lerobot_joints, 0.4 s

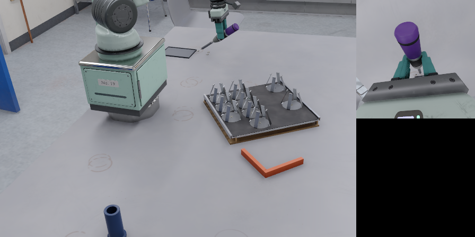R joints -55 63 31 78 -45 51 -75, 195 525 106, 11 -1 -99, -6 -100 0, 33. Camera 714 -1230 812, -34 78 -52, 93 36 -7
{"j1.pos": -55.1, "j2.pos": 63.2, "j3.pos": 31.0, "j4.pos": 77.6, "j5.pos": -45.3, "j6.pos": 50.9, "j7.pos": -74.9, "grip.pos": 35}

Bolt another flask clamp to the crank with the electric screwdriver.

{"j1.pos": -55.5, "j2.pos": 58.2, "j3.pos": 27.9, "j4.pos": 84.5, "j5.pos": -46.5, "j6.pos": 49.0, "j7.pos": -67.5, "grip.pos": 0}
